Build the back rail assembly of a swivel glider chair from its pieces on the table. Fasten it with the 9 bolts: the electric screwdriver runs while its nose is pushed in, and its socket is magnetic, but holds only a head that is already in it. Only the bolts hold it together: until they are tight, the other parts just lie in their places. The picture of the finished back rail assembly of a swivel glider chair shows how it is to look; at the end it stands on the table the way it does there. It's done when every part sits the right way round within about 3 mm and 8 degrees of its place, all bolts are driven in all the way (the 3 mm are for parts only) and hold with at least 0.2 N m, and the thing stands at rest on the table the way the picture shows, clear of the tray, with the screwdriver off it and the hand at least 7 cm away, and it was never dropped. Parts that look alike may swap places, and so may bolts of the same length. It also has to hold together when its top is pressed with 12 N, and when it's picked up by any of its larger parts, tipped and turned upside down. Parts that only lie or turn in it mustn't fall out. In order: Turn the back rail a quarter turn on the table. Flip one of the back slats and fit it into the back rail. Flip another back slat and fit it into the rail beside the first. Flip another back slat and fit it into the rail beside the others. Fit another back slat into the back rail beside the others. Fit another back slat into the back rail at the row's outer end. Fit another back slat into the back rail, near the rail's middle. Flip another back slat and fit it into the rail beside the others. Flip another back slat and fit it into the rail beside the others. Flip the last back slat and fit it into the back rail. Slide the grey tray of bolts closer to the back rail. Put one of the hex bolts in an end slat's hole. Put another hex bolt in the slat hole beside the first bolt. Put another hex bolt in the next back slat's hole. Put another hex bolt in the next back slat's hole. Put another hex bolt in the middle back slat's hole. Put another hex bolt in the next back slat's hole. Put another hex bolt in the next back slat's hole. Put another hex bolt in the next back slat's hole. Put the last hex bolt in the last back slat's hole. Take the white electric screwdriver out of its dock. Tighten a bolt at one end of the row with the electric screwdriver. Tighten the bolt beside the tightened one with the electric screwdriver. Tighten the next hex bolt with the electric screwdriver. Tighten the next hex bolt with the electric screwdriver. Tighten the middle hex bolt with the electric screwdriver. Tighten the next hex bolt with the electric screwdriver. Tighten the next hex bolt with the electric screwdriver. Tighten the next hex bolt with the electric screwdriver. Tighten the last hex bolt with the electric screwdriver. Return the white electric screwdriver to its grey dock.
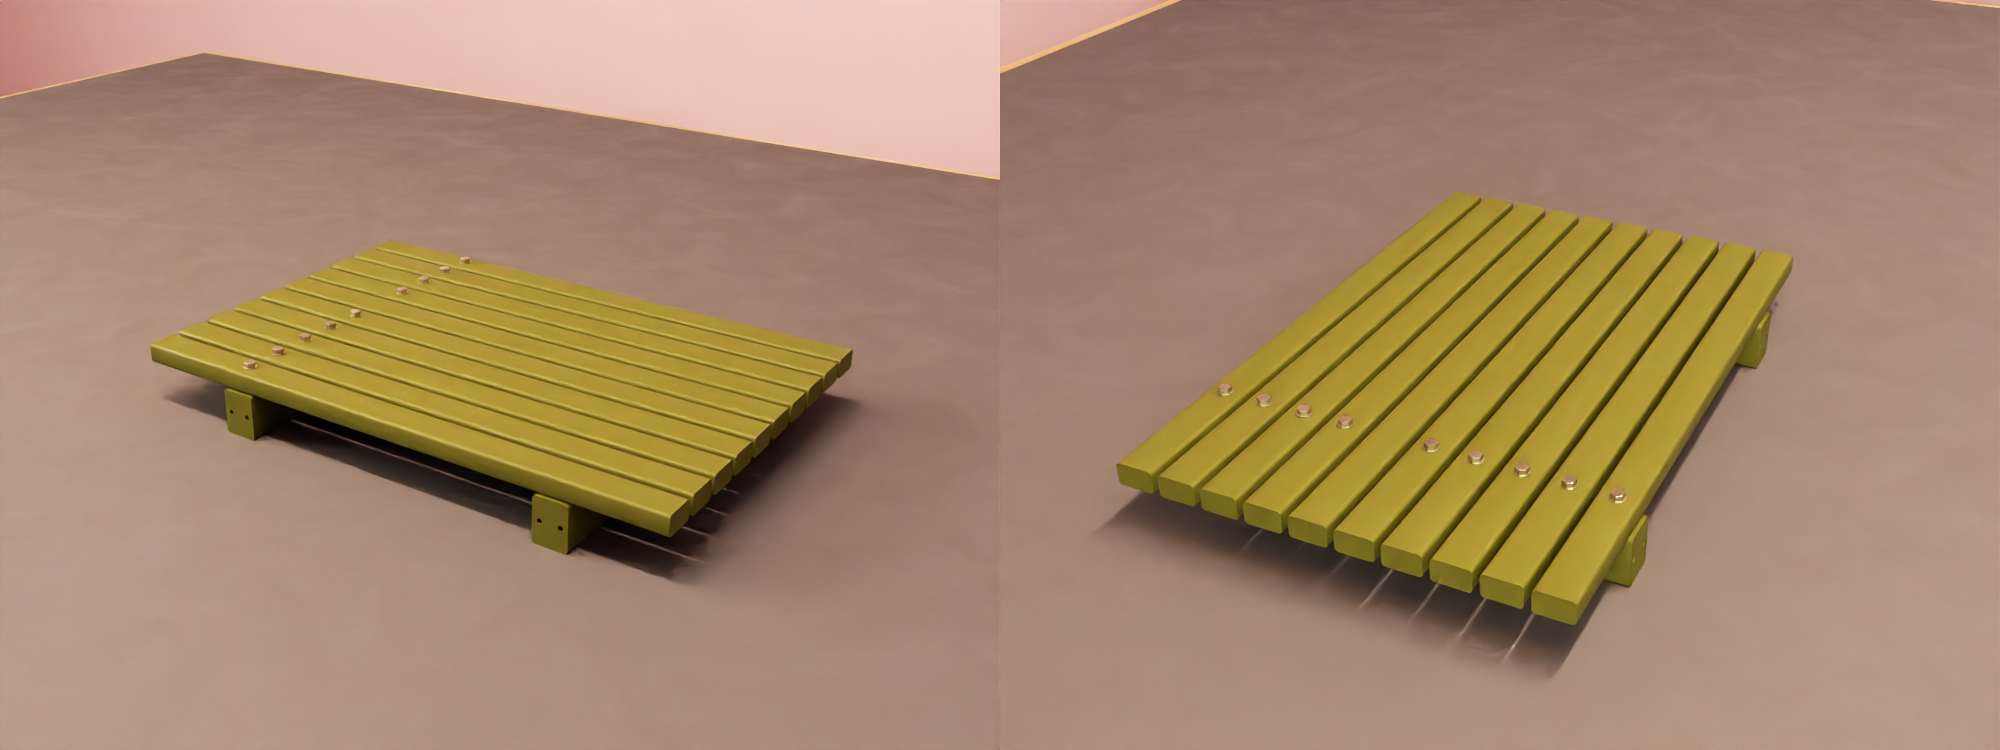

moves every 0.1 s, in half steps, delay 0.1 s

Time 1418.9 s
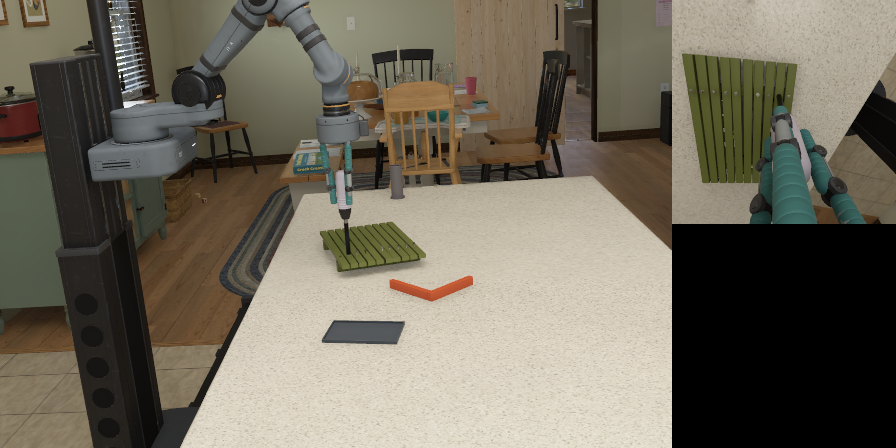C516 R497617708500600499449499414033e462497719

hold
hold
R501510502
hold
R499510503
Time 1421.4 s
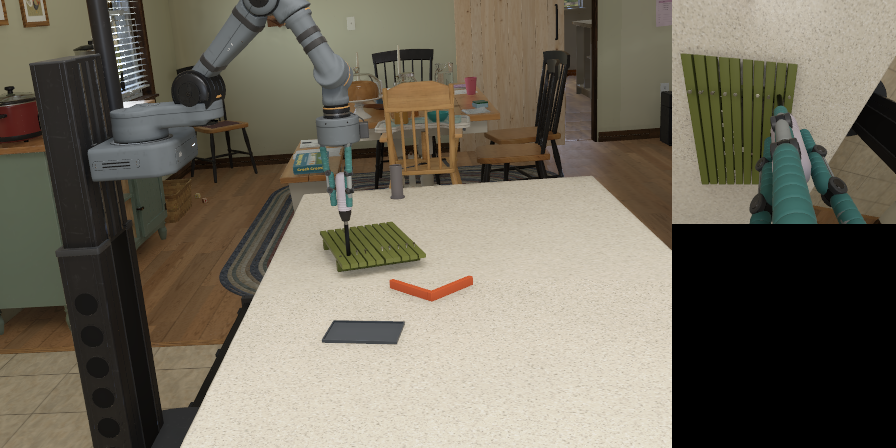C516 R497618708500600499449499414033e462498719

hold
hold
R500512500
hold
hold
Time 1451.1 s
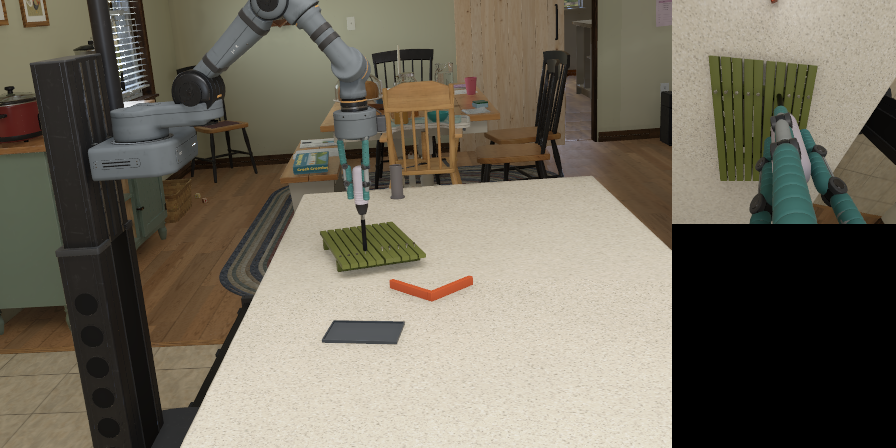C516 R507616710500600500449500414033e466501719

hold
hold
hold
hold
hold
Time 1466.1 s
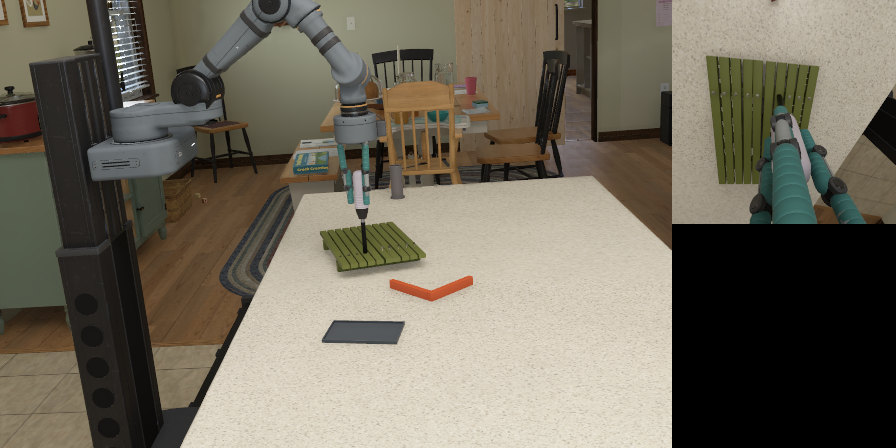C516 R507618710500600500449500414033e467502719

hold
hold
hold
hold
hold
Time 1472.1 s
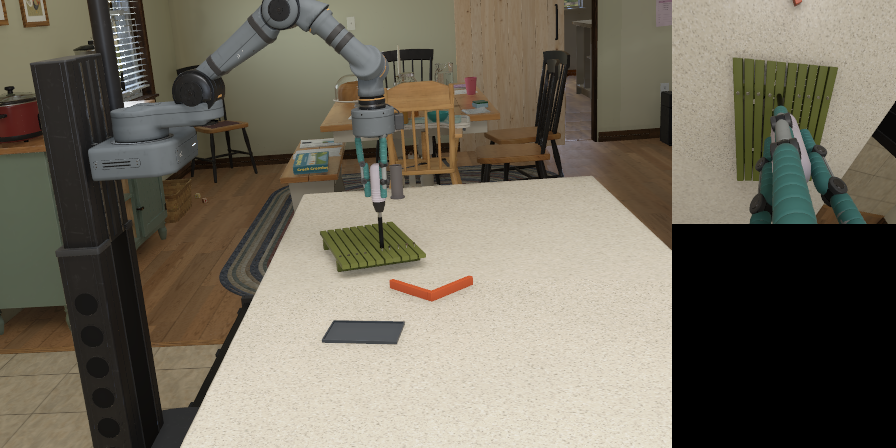C516 R517616712500600500449499414033e471506721

hold
hold
hold
hold
hold
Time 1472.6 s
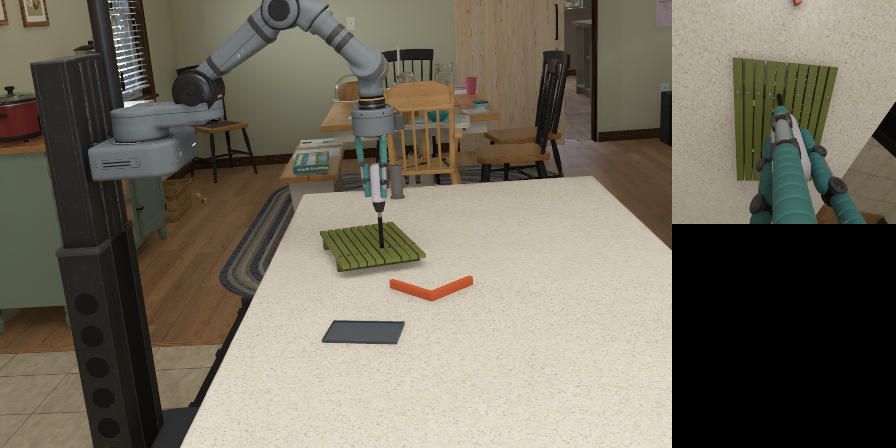C516 R517616712500600500449500414033e471506721

hold
hold
hold
hold
hold
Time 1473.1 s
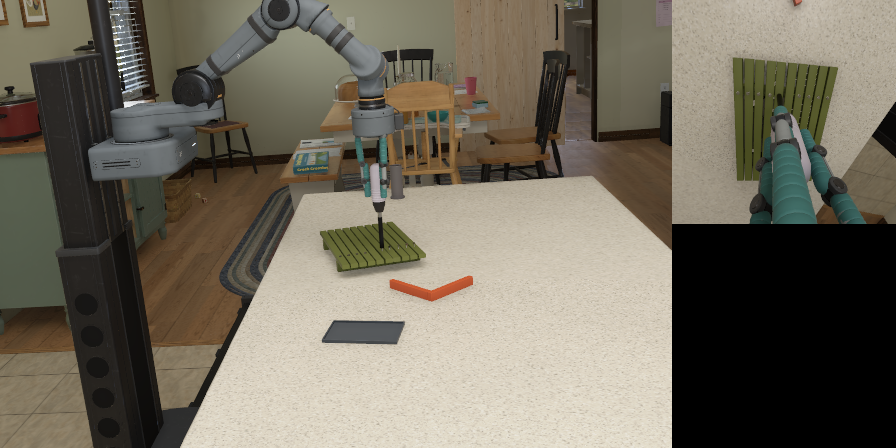C516 R517616712500600500449500414033e471506721

hold
hold
hold
hold
hold
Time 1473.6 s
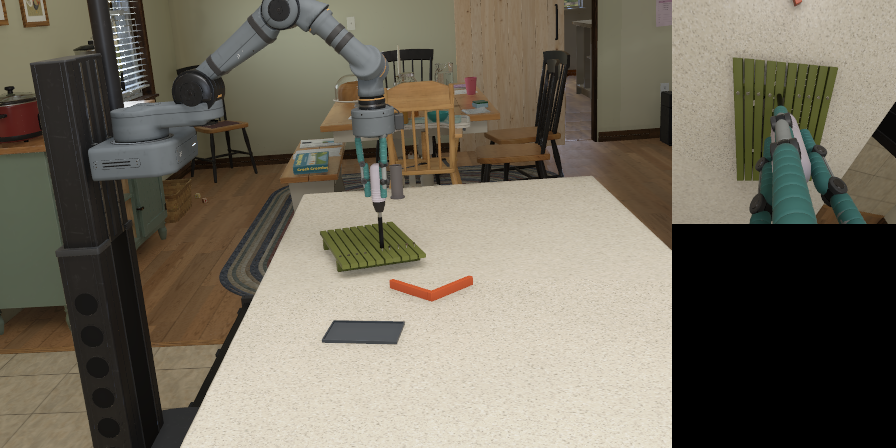C516 R517616712500600500449500414033e471506721

hold
hold
hold
hold
hold
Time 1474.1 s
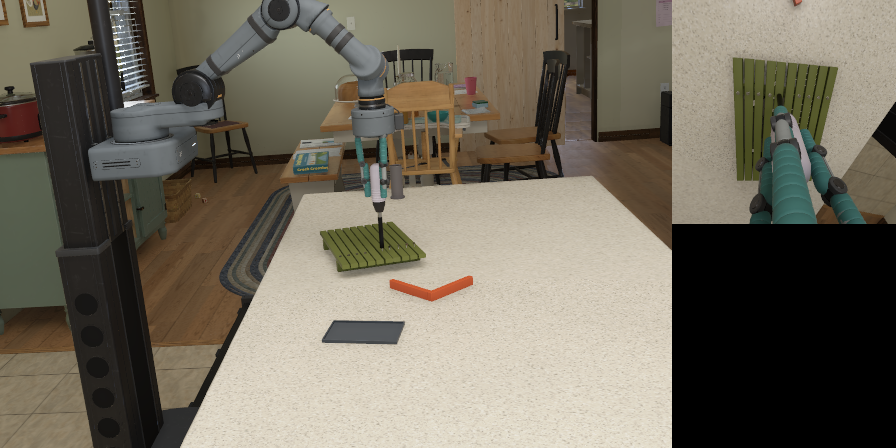C516 R517616712500600500449500414033e471506721

hold
hold
hold
hold
hold
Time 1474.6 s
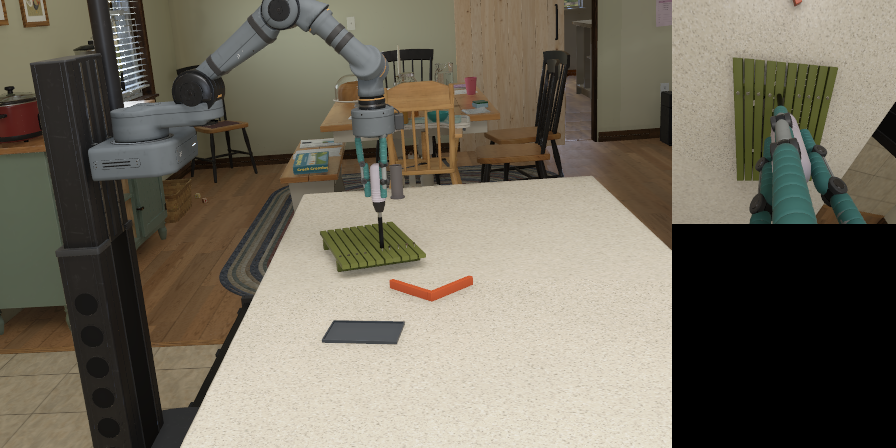C516 R517616712500600500449500414033e471506721

hold
hold
hold
hold
hold
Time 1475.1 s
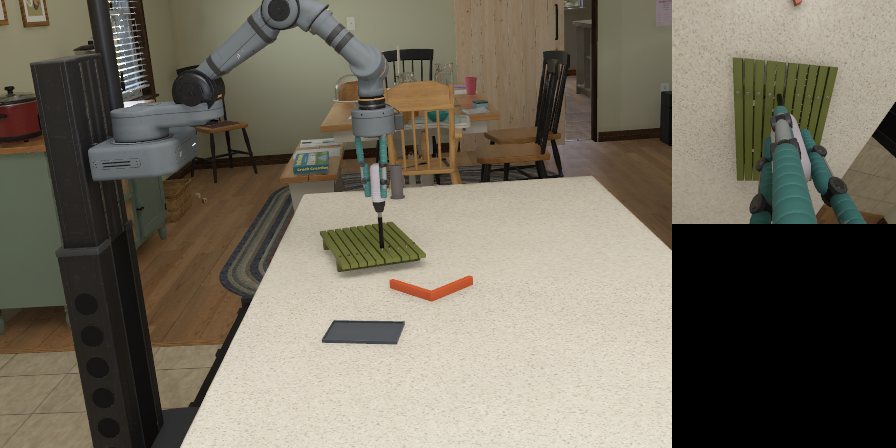C516 R517616712500600500449500414033e471506721

hold
hold
hold
hold
R498496501
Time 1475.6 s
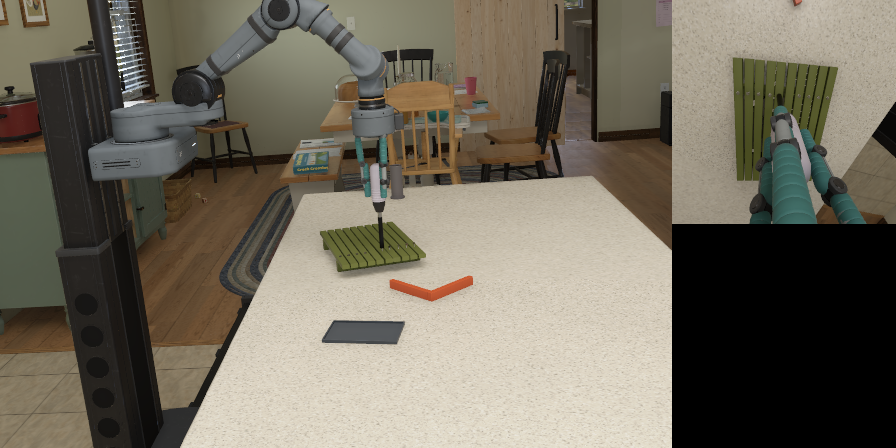C516 R517616712500600500449500414033e471506721

hold
R498496501
R497496499
hold
hold
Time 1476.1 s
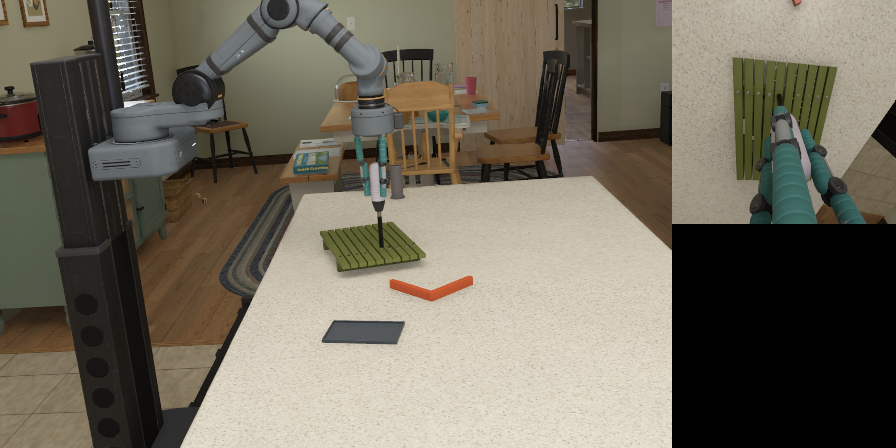C516 R517615712500600500449500414033e471506721

hold
hold
hold
hold
hold
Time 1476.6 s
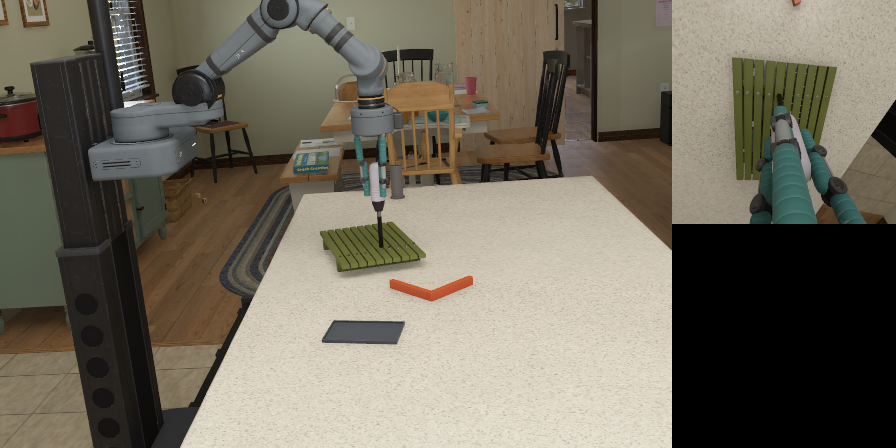C516 R517615712500600500449500414033e471506721

hold
hold
hold
hold
R500500500
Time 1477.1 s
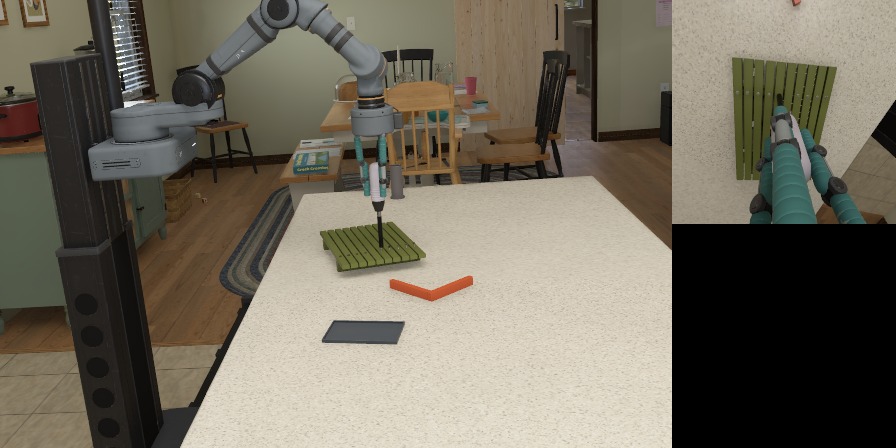C516 R517615712500600500449500414033e471506721

hold
R500500500
R500500500
R500500500
hold
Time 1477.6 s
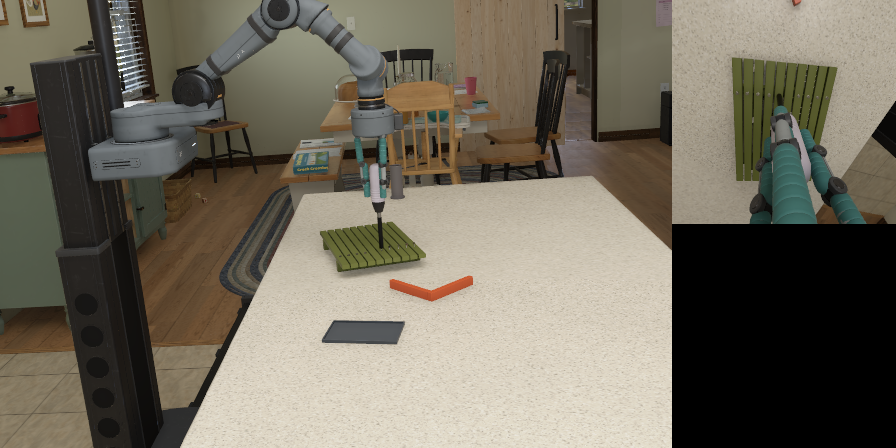C516 R517616712500600500449500414033e471506721

hold
hold
hold
hold
hold
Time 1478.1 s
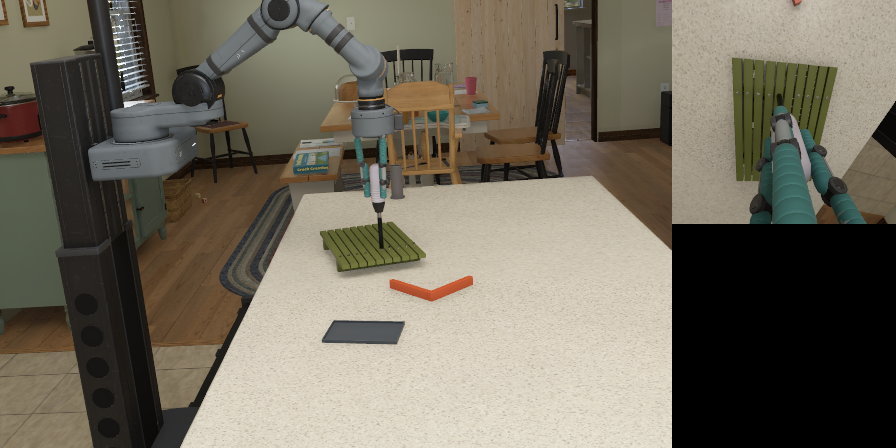C516 R517616712500600500449499414033e471506721

hold
hold
hold
R500500500
R500504500
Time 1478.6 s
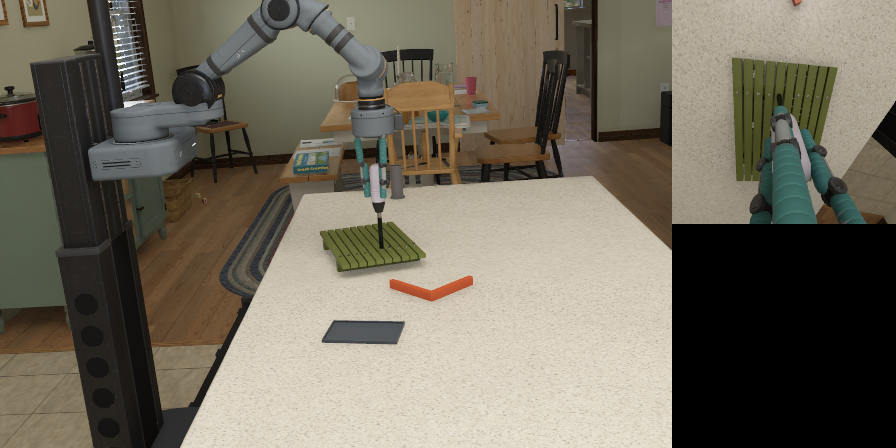C516 R517616712500600500449499414033e471506721

R498508501
R498510501
R500508500
hold
R500508500
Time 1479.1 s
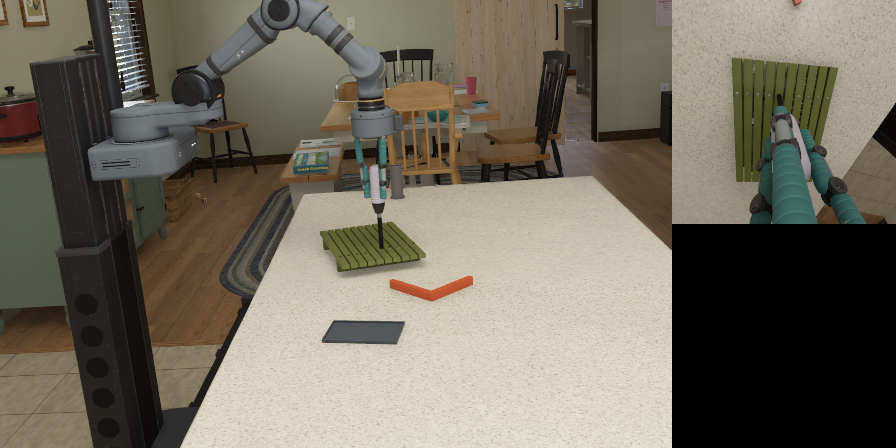C516 R517616712500600500449499414033e471507721

hold
R500508500
hold
R500508500
R500510500
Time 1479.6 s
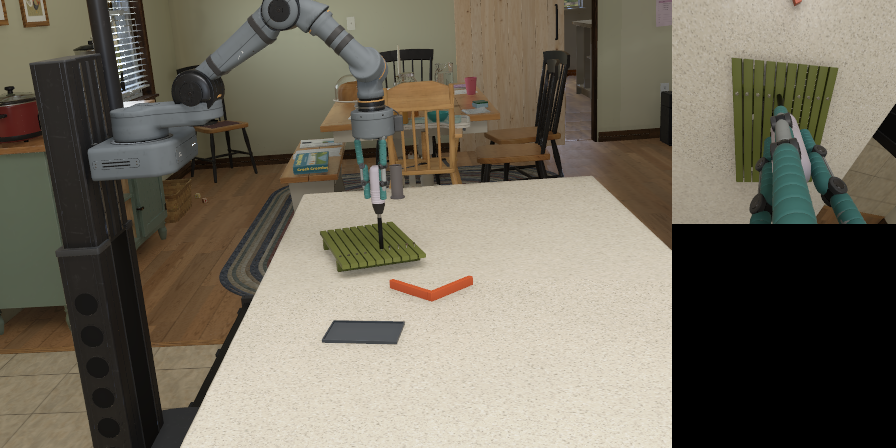C516 R517617712500600500449500414033e471507721

hold
hold
hold
hold
hold
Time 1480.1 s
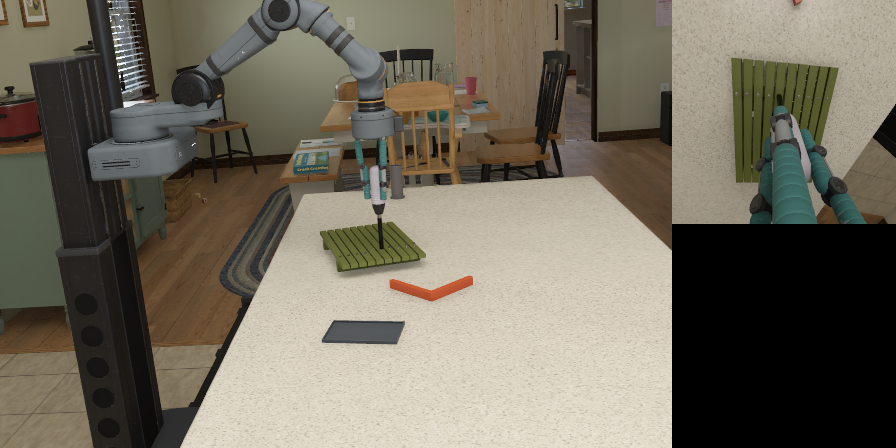C516 R517617712500600500449500414033e472507721

R500510500
hold
hold
hold
hold
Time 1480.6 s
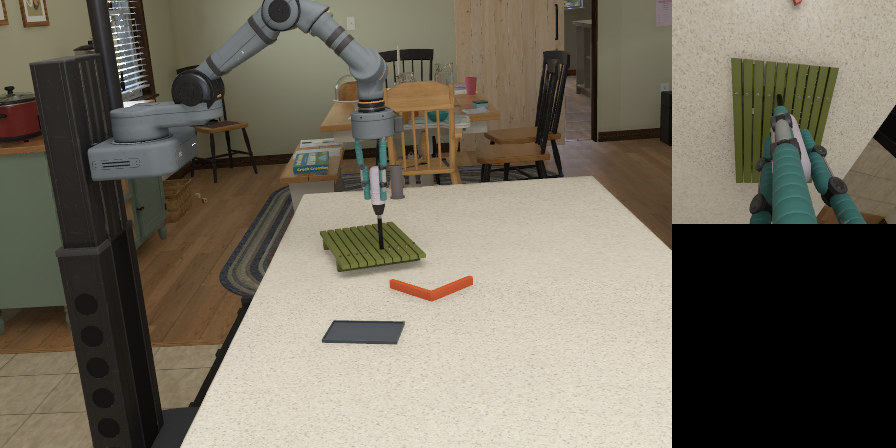C516 R517617712500600500449500414033e472507721

hold
hold
hold
hold
hold
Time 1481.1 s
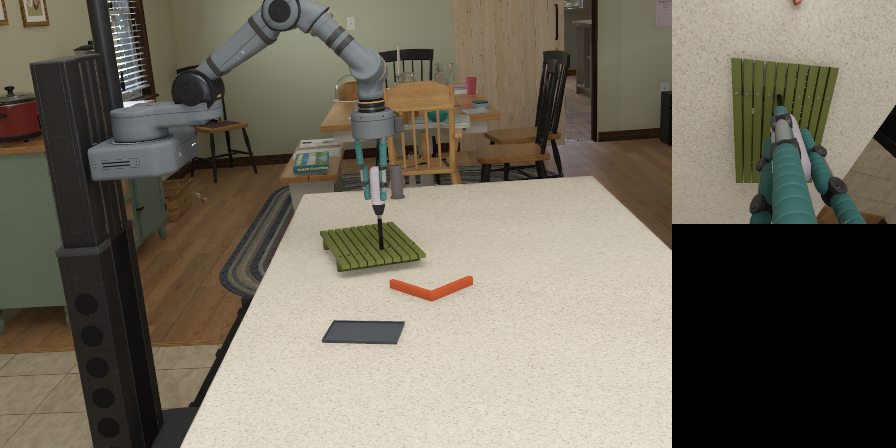C516 R517617712500600500449500414033e472507721

R500510500
R500512500
hold
R500510500
R500512500
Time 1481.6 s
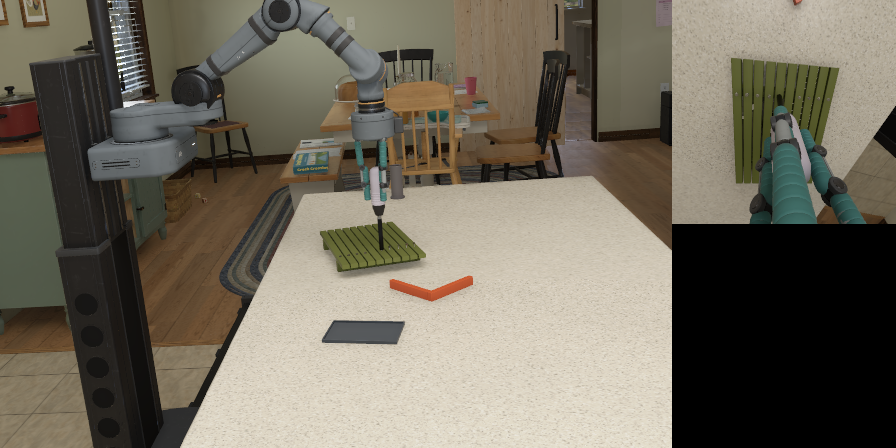C516 R517618712500600500449500414033e472508721

hold
R500512500
R500514500
hold
hold
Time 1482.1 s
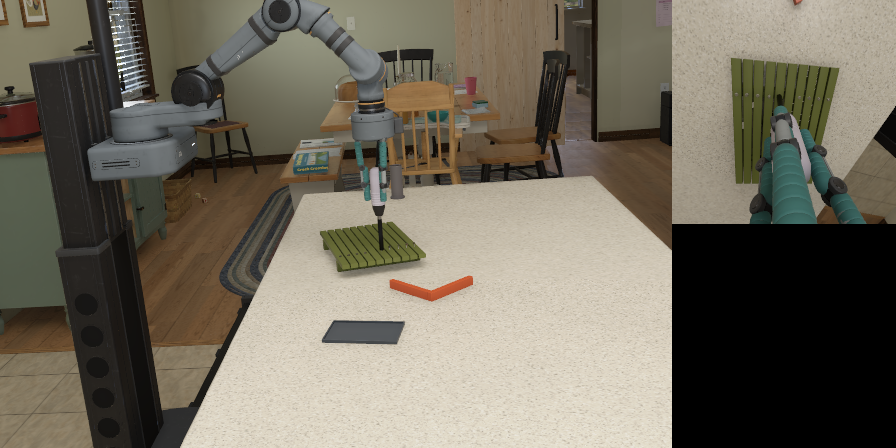C516 R517618712500600500449500414033e472508721

hold
hold
hold
hold
hold
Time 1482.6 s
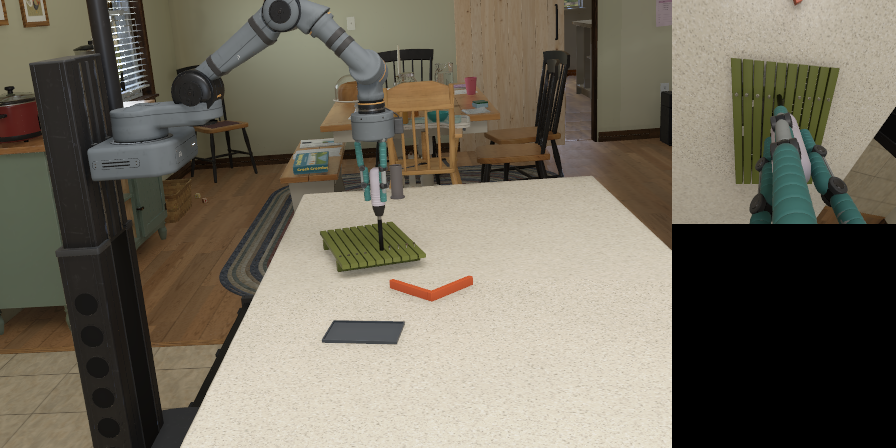C516 R517618712500600500449500414033e472508721

R500514500
hold
hold
hold
hold
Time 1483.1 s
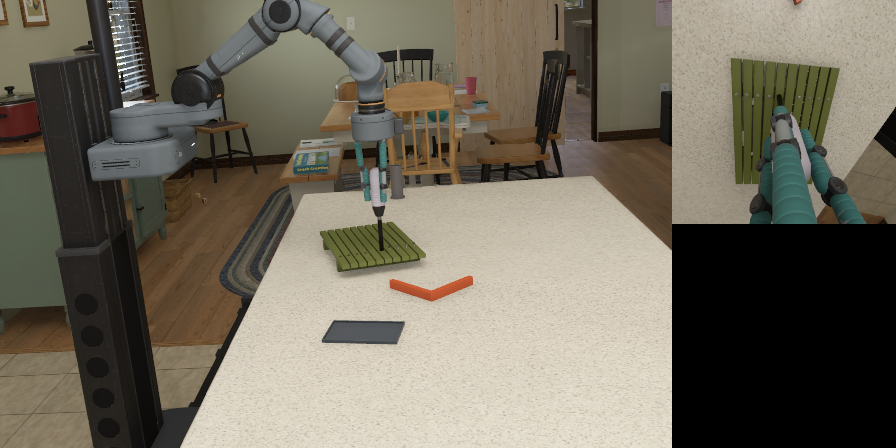C516 R517618712500600500449500414033e472508721

hold
R500514500
hold
hold
hold
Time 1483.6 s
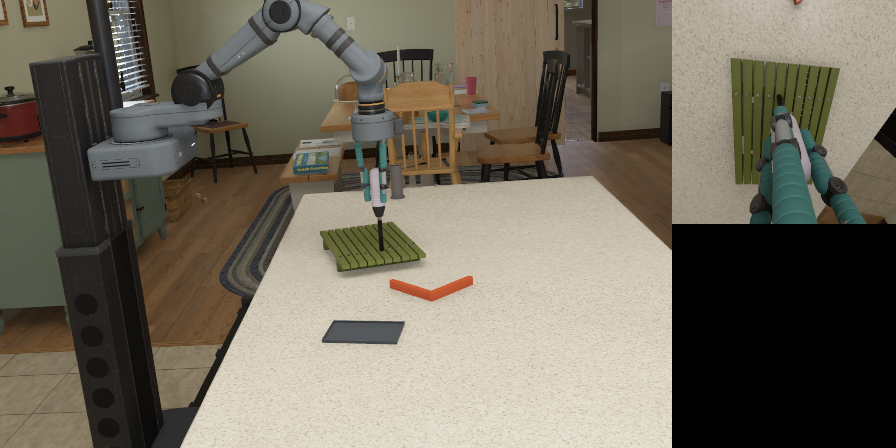C516 R517618712500600500449500414033e472508721

hold
hold
hold
hold
R500514500
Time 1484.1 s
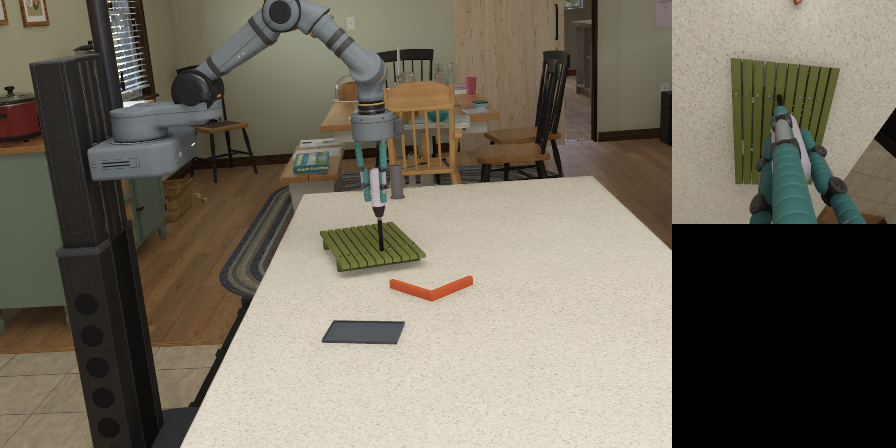C516 R517618712500600500449500414033e472508720

hold
hold
hold
hold
hold
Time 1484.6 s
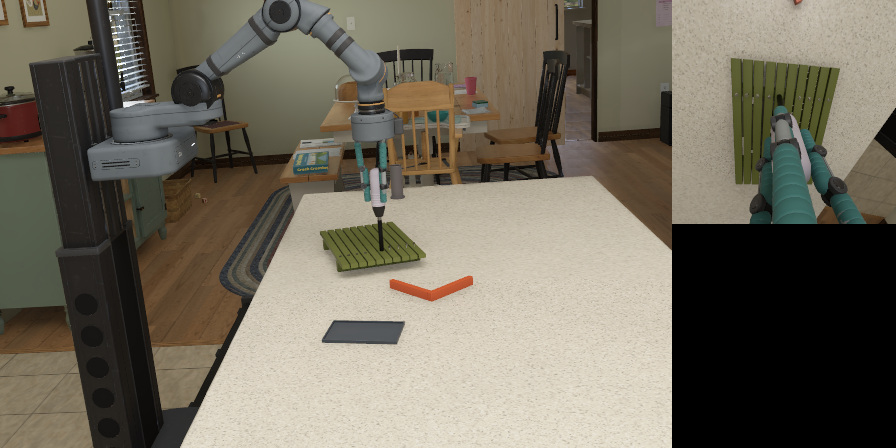C516 R517618712500600500449500414033e472508720

hold
hold
hold
hold
hold
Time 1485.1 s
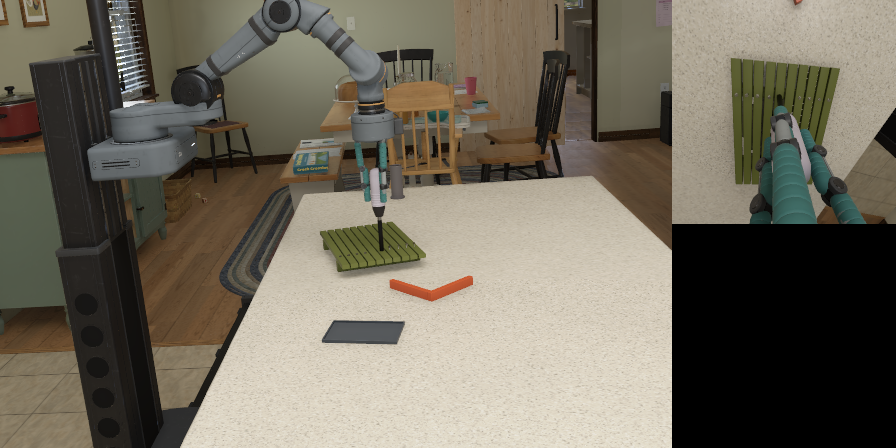C516 R517618712500600500449500414033e472508720

R500512500
hold
hold
hold
hold
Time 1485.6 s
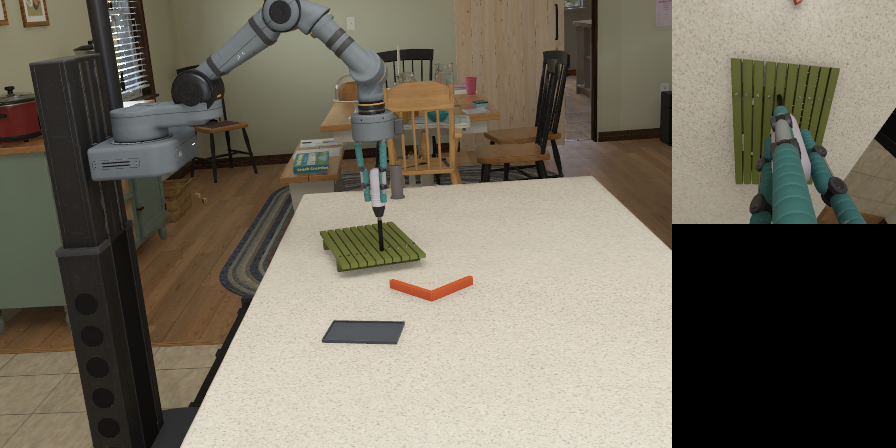C516 R517618712500600500449500414033e472508720

hold
hold
hold
hold
hold
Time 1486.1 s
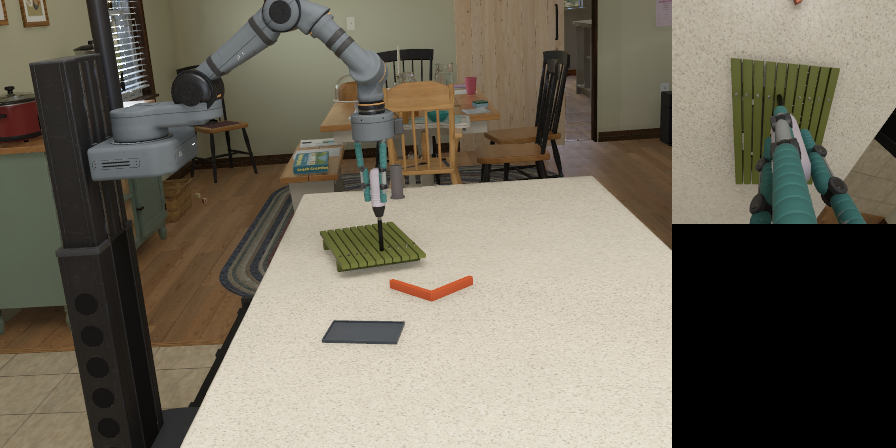C516 R517618712500600500449500414033e472508720

hold
hold
hold
hold
hold
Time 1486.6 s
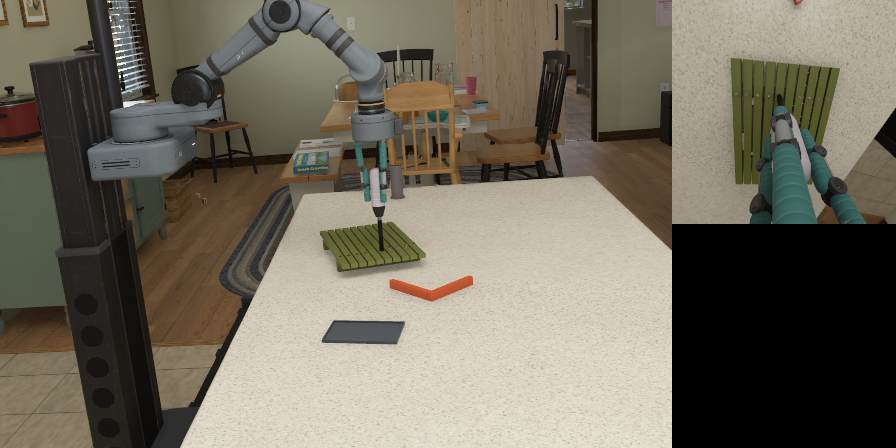C516 R517618712500600500449500414033e472508720

hold
hold
hold
hold
hold
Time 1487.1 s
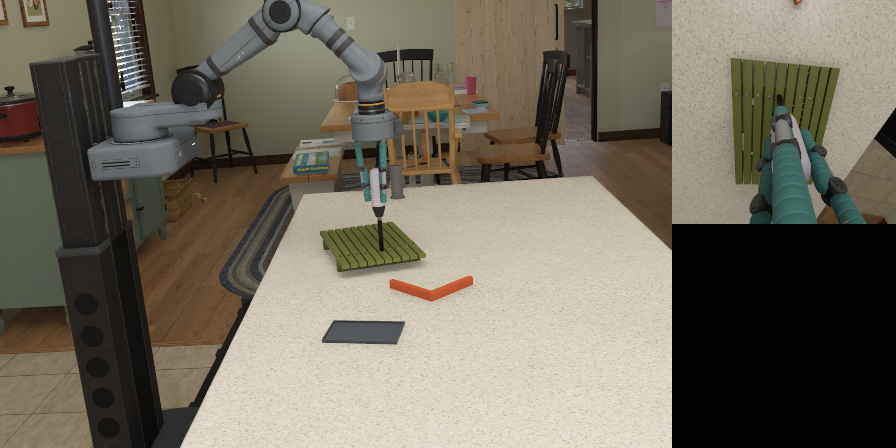C516 R517618712500600500449500414033e472508720

hold
hold
hold
hold
hold
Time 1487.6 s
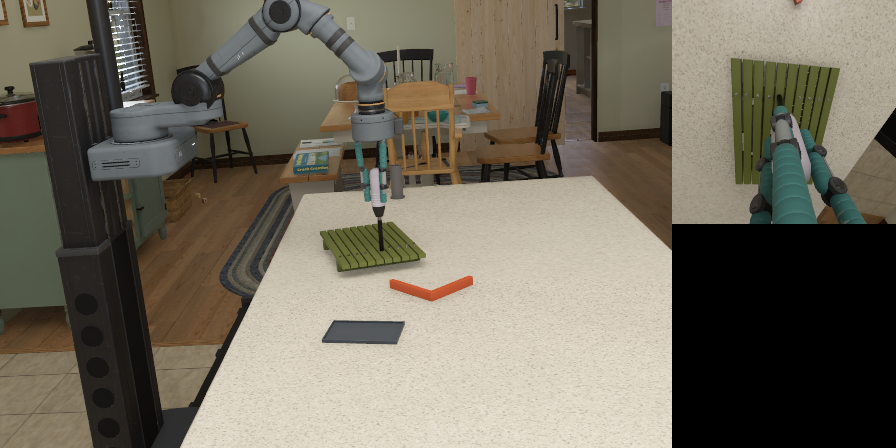C516 R517618712500600500449500414033e472508720

hold
hold
hold
hold
hold
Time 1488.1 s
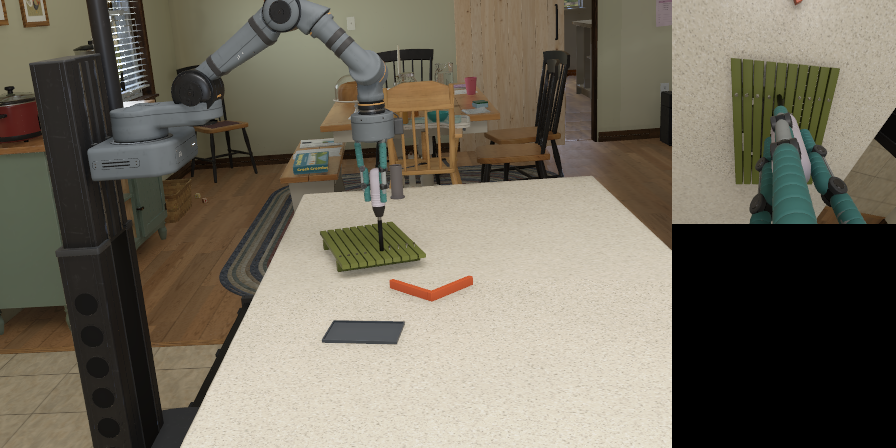C516 R517618712500600500449500414033e472508720

hold
hold
hold
hold
hold
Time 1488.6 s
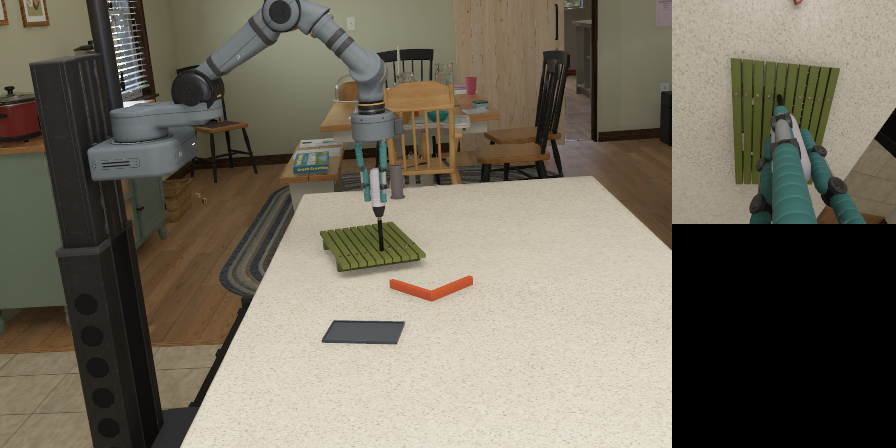C516 R517618712500600500449500414033e472508721

hold
hold
hold
hold
hold
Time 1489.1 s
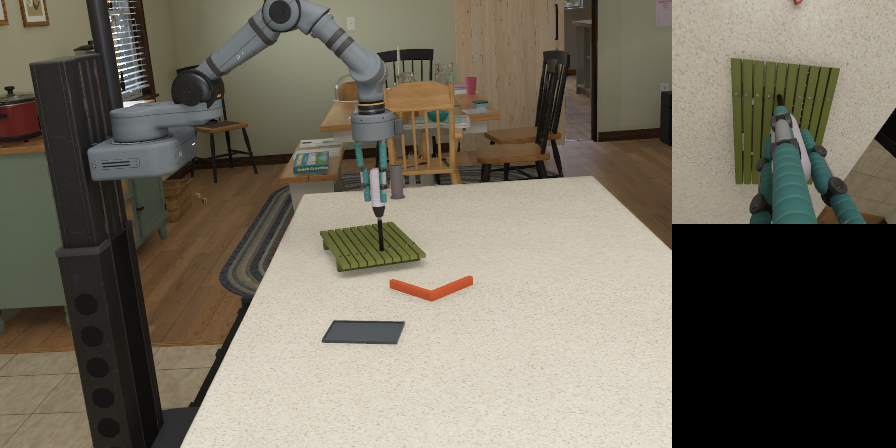C516 R517618712500600500449500414033e472508720

hold
hold
hold
hold
hold
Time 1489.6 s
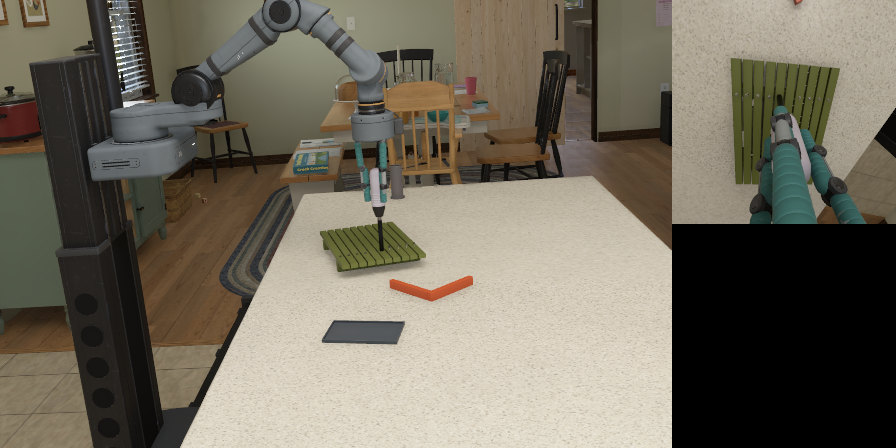C516 R517618712500600500449500414033e472508720

hold
hold
hold
hold
hold
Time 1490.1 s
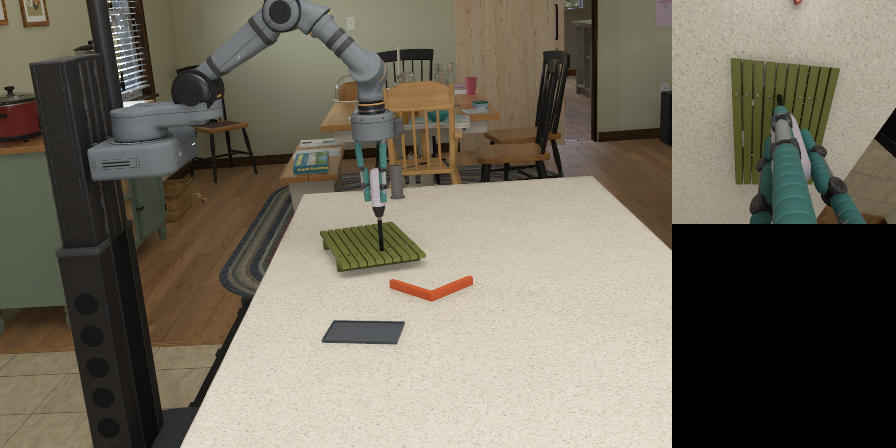C516 R517618712500600500449500414033e472508720

hold
hold
hold
R500510500
R500498500
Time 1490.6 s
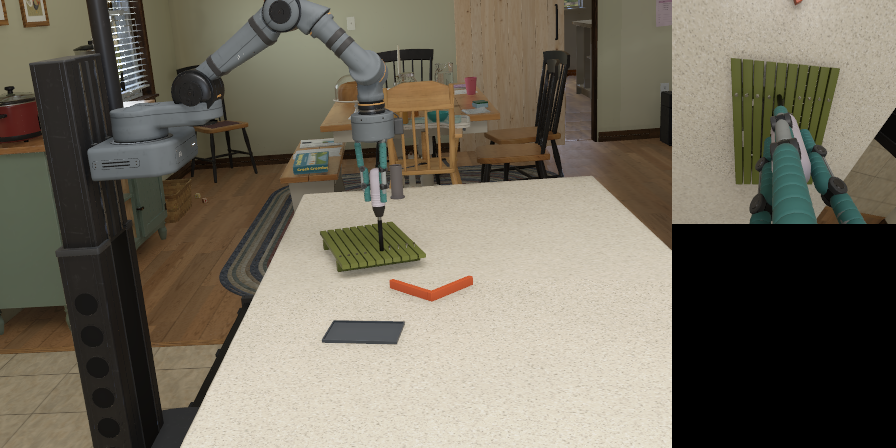C516 R517618712500600500449500414033e472508721

R500486500
R497480499
R499474498
R504474498
R510480498
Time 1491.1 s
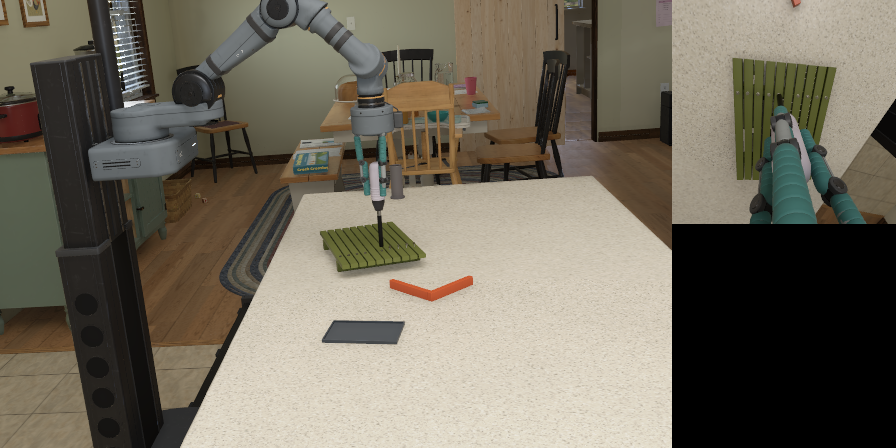C516 R517613712500600500449500414033e470505721

R516488497
R518492497
R518496497
R516498497
R513500499
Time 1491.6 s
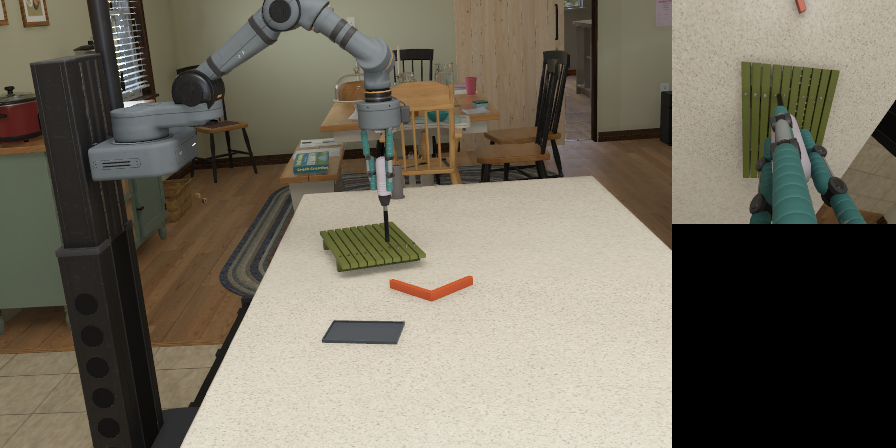C516 R522612711499600500449499414033e472508720

R508498499
hold
hold
hold
hold
hold
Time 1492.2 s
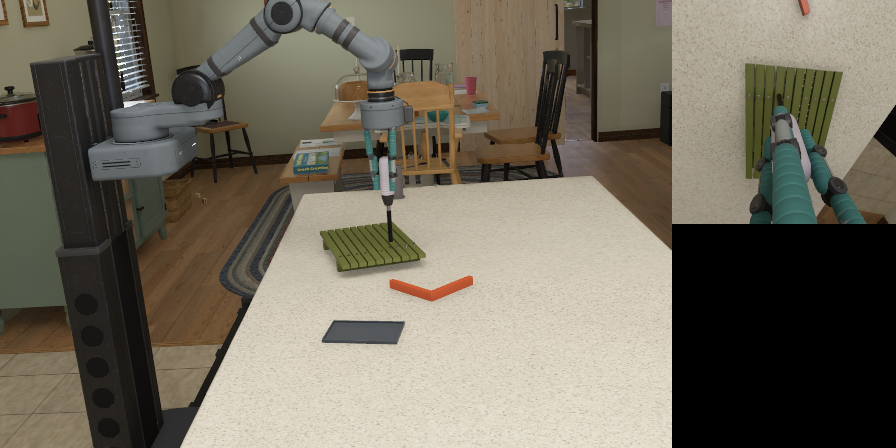C516 R523612711500600500449500414033e473509720

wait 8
R498500501
R497502503
R497504508
R499504507
R498504505
R497504503
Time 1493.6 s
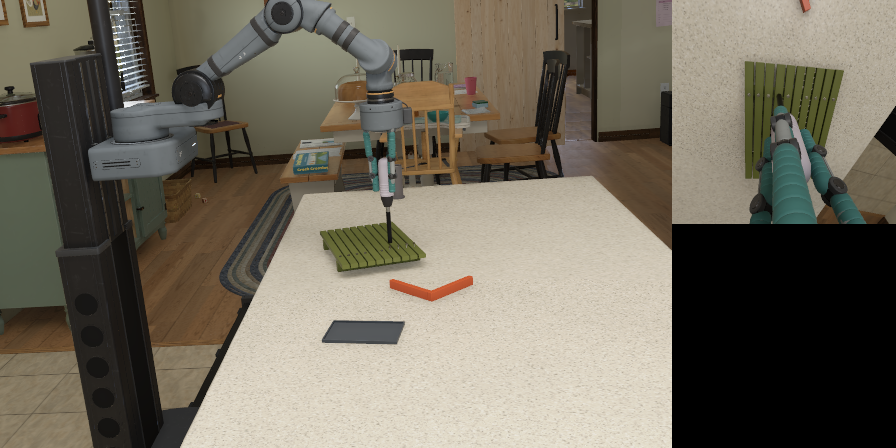C516 R523613712500600500449499414033e473509721

R499504503
R500504504
R500504504
R499504503
R498502501
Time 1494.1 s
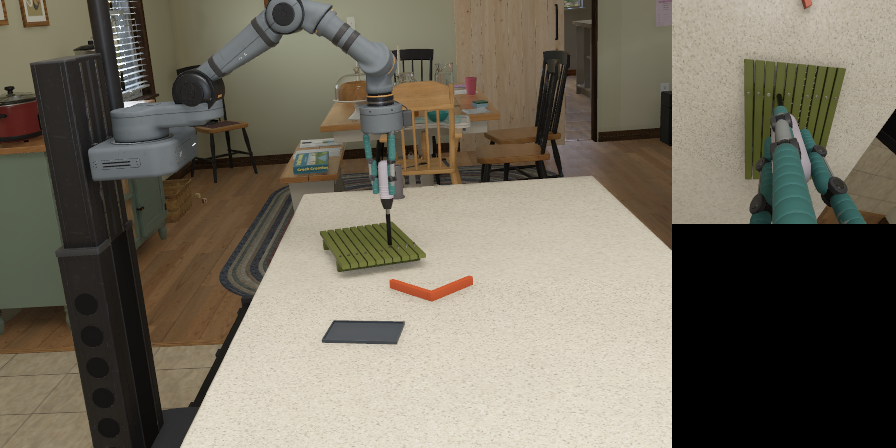C516 R522615713500600500449500414033e473509721

R500502500
R500502500
R498502501
R500498500
hold
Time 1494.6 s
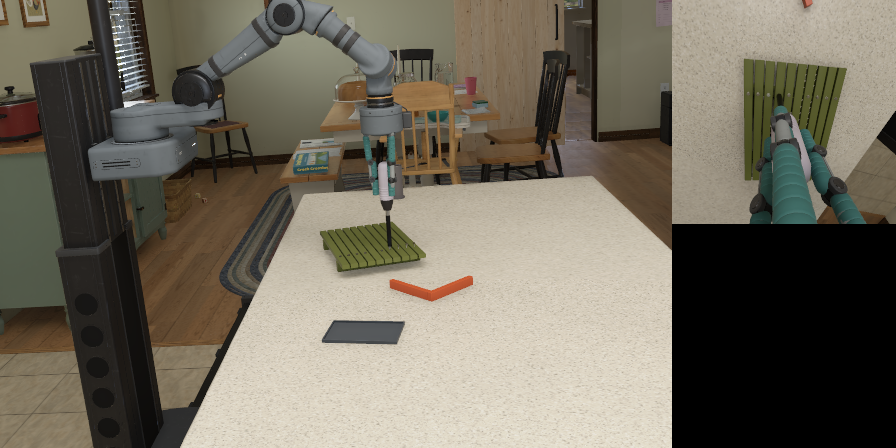C516 R522615713500600500449499414033e473510721

hold
hold
hold
hold
hold
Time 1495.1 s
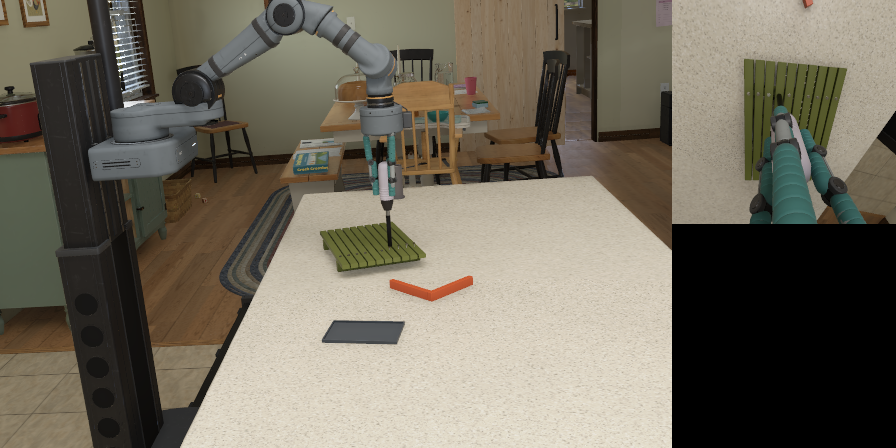C516 R522615713500600500449500414033e473510721

hold
hold
hold
R500496500
R500490500
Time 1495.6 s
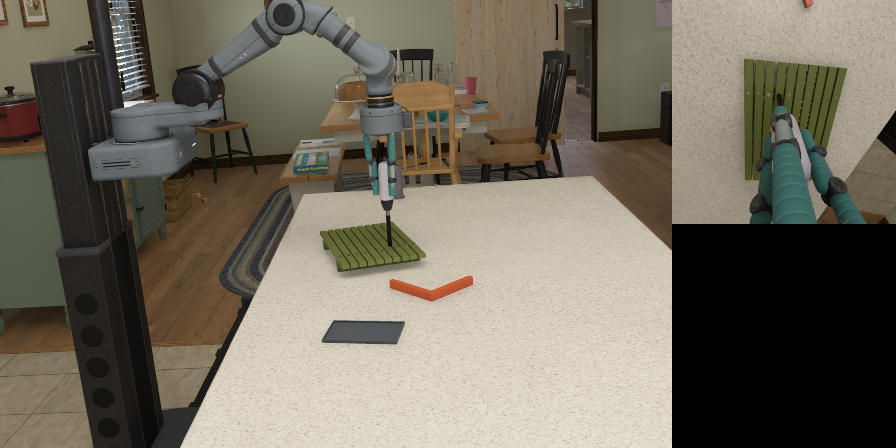C516 R522615713500600500449500414033e473510721

R499484498
R502482495
R503484492
R502492490
R503496492
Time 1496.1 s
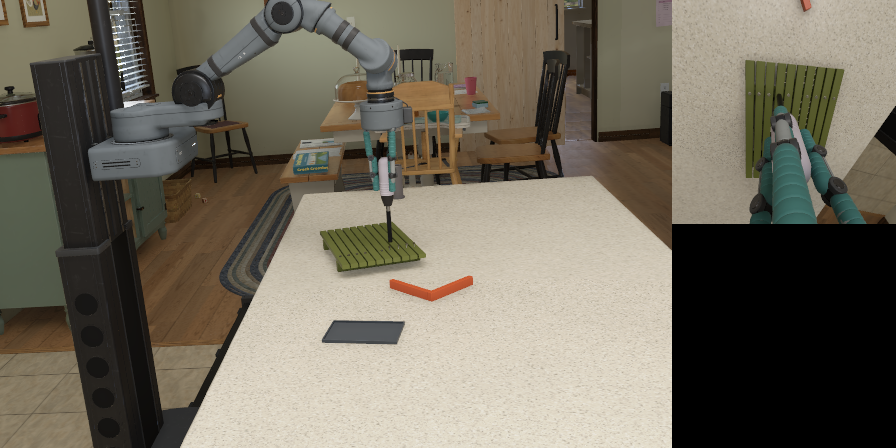C516 R523612712500600500449499414033e473509720

R502498495
hold
hold
hold
hold
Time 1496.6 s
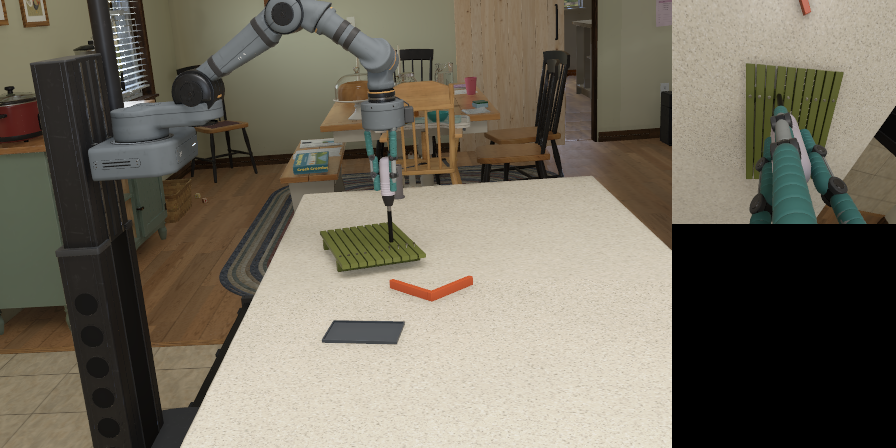C516 R523612711500600500449500414033e473509720

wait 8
R498498501
R497500503
R496502506
R497504508
R496504506
